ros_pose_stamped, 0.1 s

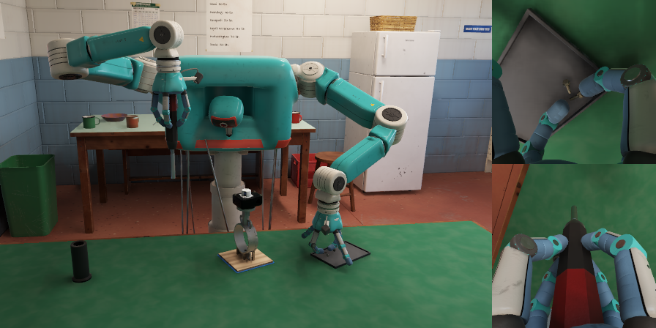R 403 -161 388, -2 1 -100, 98 -17 -2, 21, tips 0 -17 123, 18 0 123, 0 18 123, -16 0 123. L 406 262 14, 0 1 -100, 46 -89 -1, 18, tips 0 16 111, 94 0 110, 0 -16 111, -96 0 108. Base. Camera 1522 -62 587, -96 8 -27, 8 100 1
right_pose: {position: {x: 0.4026, y: -0.1613, z: 0.3877}, orientation: {x: -0.766, y: -0.643, z: 0.003, w: 0.010}}
right_gripper: {position: 0.0210}
right_thumb: {thumb_x: 0.0000, thumb_y: -0.0168, thumb_z: 0.1227}
right_index: {index_x: 0.0182, index_y: 0.0000, index_z: 0.1225}
right_middle: {middle_x: 0.0000, middle_y: 0.0176, middle_z: 0.1226}
right_ring: {ring_x: -0.0163, ring_y: 0.0000, ring_z: 0.1227}
left_pose: {position: {x: 0.4059, y: 0.2617, z: 0.0136}, orientation: {x: -0.972, y: -0.235, z: 0.000, w: 0.003}}
left_gripper: {position: 0.0183}
left_thumb: {thumb_x: 0.0000, thumb_y: 0.0158, thumb_z: 0.1108}
left_index: {index_x: 0.0941, index_y: 0.0000, index_z: 0.1104}
left_middle: {middle_x: 0.0000, middle_y: -0.0158, middle_z: 0.1109}
left_ring: {ring_x: -0.0963, ring_y: 0.0000, ring_z: 0.1085}
base: {forward: 0.0000, left: 0.0000, turn_left: 0.000}

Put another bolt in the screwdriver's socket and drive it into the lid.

right_pose: {position: {x: 0.4023, y: -0.1612, z: 0.3886}, orientation: {x: -0.766, y: -0.643, z: 0.003, w: 0.010}}
right_gripper: {position: 0.0062}
right_thumb: {thumb_x: -0.0010, thumb_y: 0.0042, thumb_z: 0.1098}
right_index: {index_x: -0.0109, index_y: 0.0030, index_z: 0.1034}
right_middle: {middle_x: -0.0030, middle_y: -0.0134, middle_z: 0.1016}
right_ring: {ring_x: 0.0137, ring_y: 0.0030, ring_z: 0.1017}
left_pose: {position: {x: 0.4057, y: 0.2618, z: 0.0057}, orientation: {x: -0.972, y: -0.235, z: -0.001, w: -0.002}}
left_gripper: {position: 0.0184}
left_thumb: {thumb_x: 0.0000, thumb_y: 0.0160, thumb_z: 0.1108}
left_index: {index_x: 0.0970, index_y: 0.0000, index_z: 0.1076}
left_ring: {ring_x: -0.0961, ring_y: 0.0000, ring_z: 0.1085}
base: {forward: 0.0001, left: 0.0000, turn_left: 0.000}
